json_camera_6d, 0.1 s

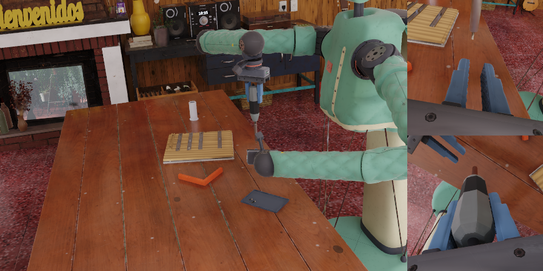R 189 -136 1716, 9 91 40, -82 -16 54, 34. L 212 62 1745, 1 -16 99, 100 1 -1, 16. Camera 1659, -8 -92 -39
{"right": {"position": [0.189, -0.136, 1.716], "rotation": [-0.560, 0.374, -0.739, -0.824, -0.158, 0.544], "gripper": 0.034}, "left": {"position": [0.212, 0.062, 1.745], "rotation": [0.011, -0.987, -0.158, 1.000, 0.012, -0.008], "gripper": 0.016}}

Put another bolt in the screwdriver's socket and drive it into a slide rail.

{"right": {"position": [0.165, -0.140, 1.750], "rotation": [-0.560, 0.375, -0.739, -0.824, -0.157, 0.544], "gripper": 0.000}, "left": {"position": [0.203, 0.088, 1.731], "rotation": [0.231, -0.971, 0.059, 0.972, 0.228, -0.055], "gripper": 0.016}}
